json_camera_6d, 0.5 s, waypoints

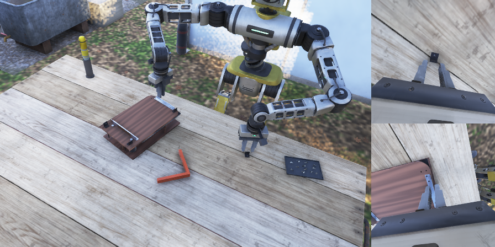R -116 -139 1293, -6 72 69, 65 -50 57, 10. L 270 108 1187, -5 72 70, -100 -6 -1, 29. Base. Camera 921, 6 -71 -70
{"right": {"position": [-0.116, -0.139, 1.293], "rotation": [-0.761, -0.479, 0.438, 0.647, -0.502, 0.574], "gripper": 0.010}, "left": {"position": [0.270, 0.108, 1.187], "rotation": [-0.035, 0.695, -0.718, -0.998, -0.063, -0.013], "gripper": 0.029}, "base": [0.000, 0.000, 0.000]}

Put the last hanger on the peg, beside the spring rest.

{"right": {"position": [-0.116, -0.139, 1.293], "rotation": [-0.761, -0.479, 0.437, 0.646, -0.502, 0.574], "gripper": 0.010}, "left": {"position": [0.270, 0.119, 1.197], "rotation": [-0.027, 0.696, -0.718, -0.998, -0.063, -0.023], "gripper": 0.029}, "base": [0.000, 0.000, 0.000]}
